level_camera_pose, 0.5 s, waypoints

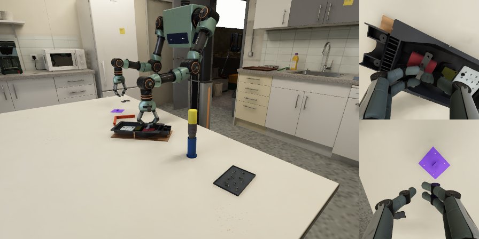R -454 348 1492, 0 100 0, -78 0 -63, 10, tips 0 -15 146, 12 13 147, -12 13 147. L -168 409 1000, 2 100 0, -97 2 -22, 0, tips 0 11 129, 12 -7 130, -12 -4 131. Base. Camera 1221, 0 35 94, 100 0 0
R386587623500600500422500437010t500500500i500500500m500500500 L458602500502600500403502478000t500500500i500500500m500500500 B500500500

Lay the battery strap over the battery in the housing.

R386587623500600500422500437011t500499500 L458606500502600500403502474000t500496499i500507495m500501500
